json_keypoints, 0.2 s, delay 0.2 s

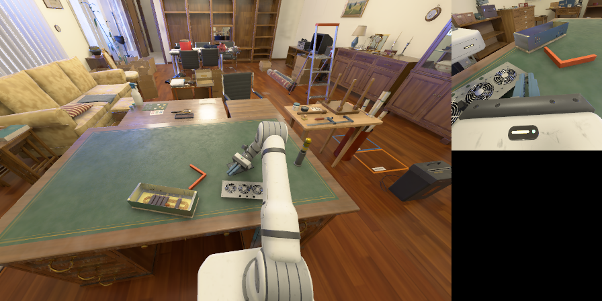R 550 50 52, -54 79 -29, 83 56 0, 7. Base. Camera 7 140 709, 74 -9 -66, -12 -99 0
{"arm": {"points": [614.3, -44.8, 86.7, 538.9, 42.8, 51.7, 560.8, 57.7, 51.8]}, "base": [0.0, 0.0, 0.000]}

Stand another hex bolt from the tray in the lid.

{"arm": {"points": [592.0, -15.7, 83.4, 516.4, 71.7, 48.3, 538.5, 86.7, 48.4]}, "base": [0.2, 0.0, 0.000]}
